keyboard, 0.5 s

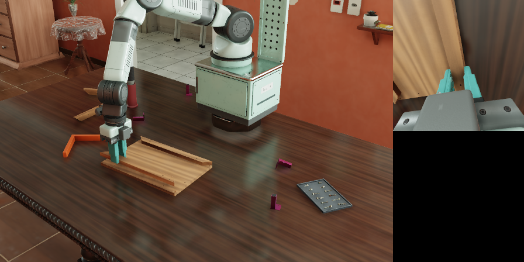R -255 766 1319, -1 100 0, -58 0 -81, 23. Camera 815, 0 46 89, 100 0 0

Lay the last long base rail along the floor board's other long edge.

> a1 f17 s2 x23
